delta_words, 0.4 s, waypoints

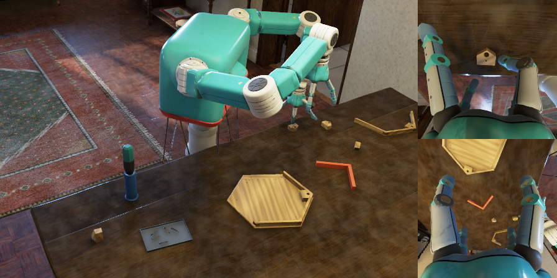R 367 747 1296, 0 100 0, 31 0 95, 126, tips 0 -73 123, 72 0 123, 0 72 123, -72 0 123. L 403 1046 1640, 0 100 0, -21 0 -98, 54, tips 0 33 123, 93 0 112, 0 -34 123, -93 0 112. Base. Camera 1104, 2 58 81, 100 -4 0

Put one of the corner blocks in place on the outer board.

R up 1 tipaway 0 L right 2 down 2 away 2 cw 40 close 1t500500500i503500496m500501500r497500496 B500500500
